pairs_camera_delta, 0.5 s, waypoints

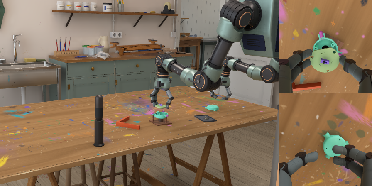R 487 38 2185, -15 96 25, -92 -23 31, 26, tips 0 -22 130, 12 21 131, -12 21 130. L 117 62 1895, -4 97 22, 80 16 -58, 55, tips 0 36 145, 12 -35 147, -12 -37 147. Base. Camera 553, 3 -98 -21

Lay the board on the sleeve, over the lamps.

R: position x=+0 y=+0 z=+0 grip=+1 thumb thumb_x=+0 thumb_y=+0 thumb_z=+0 index index_x=+0 index_y=+0 index_z=+0 middle middle_x=+0 middle_y=+0 middle_z=+0 | L: position x=+4 y=+16 z=+8 rotation rx=-0.1 ry=+0.5 rz=+0.1 grip=-15 thumb thumb_x=+0 thumb_y=-9 thumb_z=-1 index index_x=+0 index_y=+6 index_z=-1 middle middle_x=+0 middle_y=+9 middle_z=-1
